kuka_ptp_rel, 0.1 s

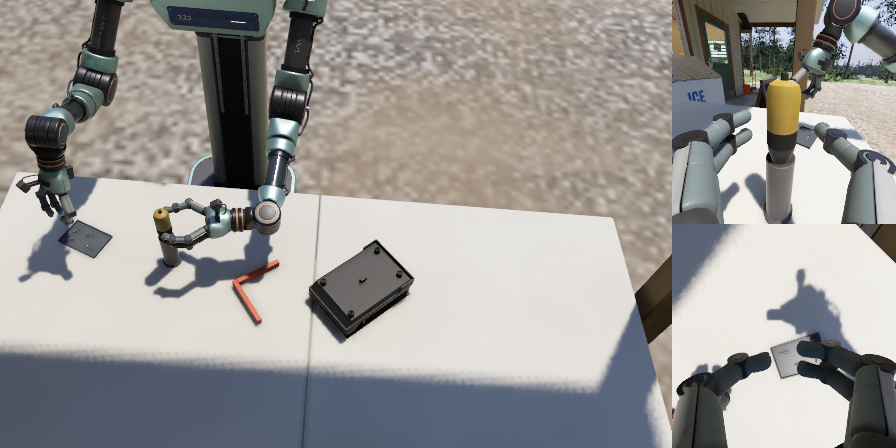R joints 24 13 94 11 -99 131, 598 -326 896, 33 -5 -94, -63 -76 -18, 24, tips 0 -21 130, 12 20 130, -12 20 130. L joints 32 -6 46 88 -76 -13, 607 -56 918, 17 -99 1, -99 -17 0, 69, tips 0 43 145, 12 -44 146, -12 -43 146. Torso joints 718. Base. Camera 1479 285 2164, -59 4 -81, -3 100 7

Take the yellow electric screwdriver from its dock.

L: PTP_REL {A1 -0.08, A2 -0.25, A3 0.01, A4 -0.16, A5 0.17, A6 -0.07}
L: GRIP(31.7)
L: SET_thumb({thumb_x 0.0, thumb_y -4.5, thumb_z -1.1})
L: SET_index({index_x 0.0, index_y 4.0, index_z -1.0})
L: SET_middle({middle_x 0.0, middle_y 4.0, middle_z -1.0})
